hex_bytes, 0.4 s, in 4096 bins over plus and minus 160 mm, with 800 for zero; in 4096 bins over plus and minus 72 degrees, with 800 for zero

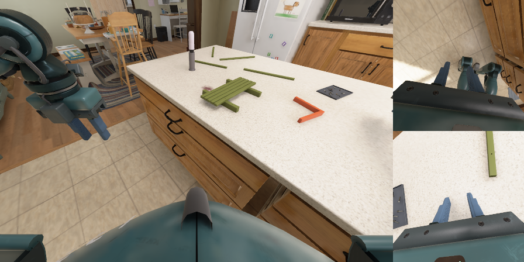R 769 295 386, 57 78 26, 32 7 -94, 40. L -263 248 235, 0 100 0, 100 0 0, 40. Base. Head 0 45. Camera 344, 0 71 71, 100 0 0

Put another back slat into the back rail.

A22B7096672F8C3864A3C800800800800800800A30800800800800800
